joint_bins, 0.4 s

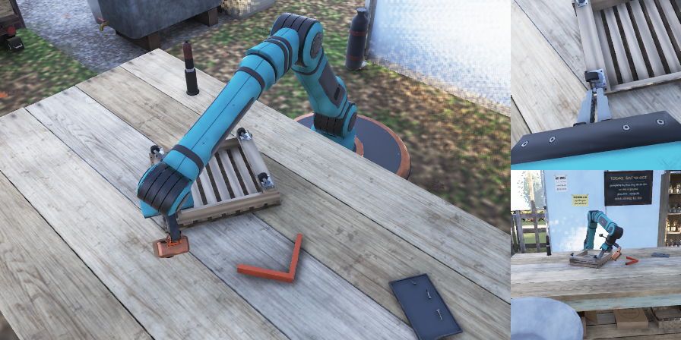R joints -13 33 69 -25 100 -48, 890 90 89, -27 -48 -83, -88 48 0, 6. Base. Camera 1260 757 889, -52 -52 -68, -69 72 -1

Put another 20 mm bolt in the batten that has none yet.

128 128 128 127 128 128 8 128 128 128
